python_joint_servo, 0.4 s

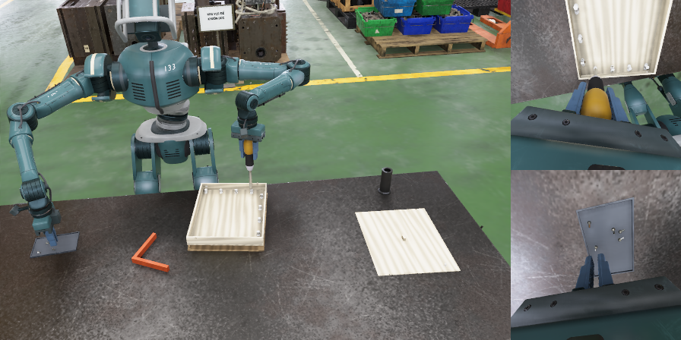R joints 83 45 -110 67 -85 65 103, 538 -350 46, -1 0 -100, -99 -16 1, 10. L joints 79 82 -80 130 -92 89 23, 332 324 197, 1 -1 -100, -42 -91 1, 36. Torso joints 401. Base. Camera 1708 281 1035, -84 4 -55, 7 100 -4
right.servo_j([1.440, 0.787, -1.912, 1.176, -1.482, 1.140, 1.801])
right.gripper.move(0.010)
left.servo_j([1.373, 1.434, -1.402, 2.263, -1.613, 1.549, 0.394])
left.gripper.move(0.036)
torso.move(0.401)
base.move(0.000, 0.000, 0.000)

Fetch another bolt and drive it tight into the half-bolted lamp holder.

left.servo_j([1.355, 1.426, -1.413, 2.260, -1.635, 1.528, 0.400])
left.gripper.move(0.000)
